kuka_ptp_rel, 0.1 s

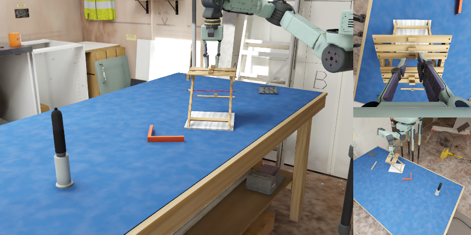R joints 27 113 -79 96 -66 98 -44, 671 208 242, 0 0 -100, 90 44 0, 26. Torso joints 615. Base. Camera -122 1554 529, 56 -77 -32, -81 -58 -1

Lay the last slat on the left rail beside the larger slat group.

PTP_REL {A1 -0.01, A2 0.09, A3 0.10, A4 -0.13, A5 0.08, A6 0.13, A7 -0.05}
